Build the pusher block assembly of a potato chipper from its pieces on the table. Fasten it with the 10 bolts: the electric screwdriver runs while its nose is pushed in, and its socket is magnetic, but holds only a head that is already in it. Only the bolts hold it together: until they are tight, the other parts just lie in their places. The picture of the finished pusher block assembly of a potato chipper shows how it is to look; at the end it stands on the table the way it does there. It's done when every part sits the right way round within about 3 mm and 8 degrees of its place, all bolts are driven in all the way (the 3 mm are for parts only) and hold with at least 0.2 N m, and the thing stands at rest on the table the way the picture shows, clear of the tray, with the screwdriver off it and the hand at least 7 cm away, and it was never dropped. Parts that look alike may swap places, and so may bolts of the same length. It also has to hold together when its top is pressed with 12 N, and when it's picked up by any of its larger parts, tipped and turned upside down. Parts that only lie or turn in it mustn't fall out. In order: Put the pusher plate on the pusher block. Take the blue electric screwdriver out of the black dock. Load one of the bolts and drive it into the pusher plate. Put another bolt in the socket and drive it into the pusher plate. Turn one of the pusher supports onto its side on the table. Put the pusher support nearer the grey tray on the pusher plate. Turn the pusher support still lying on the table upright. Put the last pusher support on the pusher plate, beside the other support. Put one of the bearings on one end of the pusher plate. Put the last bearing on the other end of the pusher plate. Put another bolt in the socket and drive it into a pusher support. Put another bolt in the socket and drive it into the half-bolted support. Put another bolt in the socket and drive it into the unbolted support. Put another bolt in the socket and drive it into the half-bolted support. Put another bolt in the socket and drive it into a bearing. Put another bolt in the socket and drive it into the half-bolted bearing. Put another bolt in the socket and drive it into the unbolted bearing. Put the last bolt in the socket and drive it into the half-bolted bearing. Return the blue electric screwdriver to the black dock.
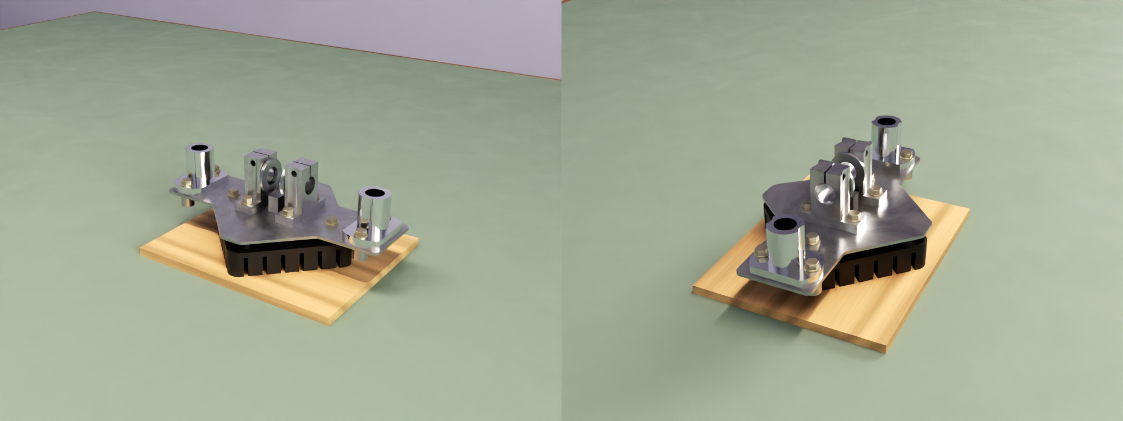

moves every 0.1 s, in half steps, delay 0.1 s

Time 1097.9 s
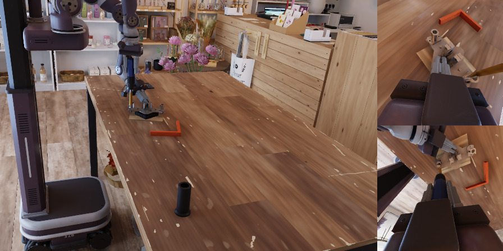C524 R443614642500600503599500485034e427489633 L462656655561557445433500425004e426555687

hold
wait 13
R499498501
hold
R500500503
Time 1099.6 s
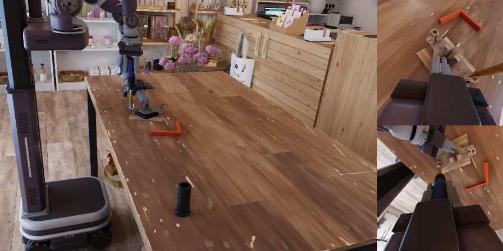C524 R443614642500600502599500485034e427489633 L462656655561557445433500425004e426555687

R500504503
R500506503
R499504501
R499502501
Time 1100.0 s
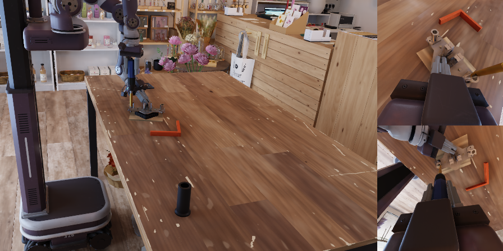C524 R443616643500600502599500485034e428491634 L462656655561557445433500425004e426555687

R499502501
R500502500
R500500500
R500500500
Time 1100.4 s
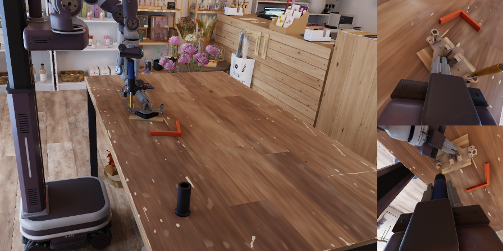C524 R443617643500600502599501485034e429492634 L462656655561557445433500425004e426555687

R500502500
R500504500
R499508501
hold
